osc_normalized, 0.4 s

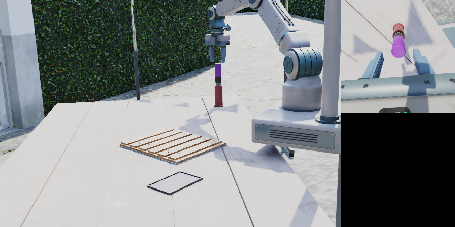R 589 -379 232, 0 0 -100, -99 10 0, 56. Base. Camera -453 1706 574, 52 -82 -25, -85 -53 -4

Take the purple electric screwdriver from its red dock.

[-0.006, -0.006, -0.362, 0.000, 0.000, 0.000, -0.02, 0.000, 0.000, 0.000]
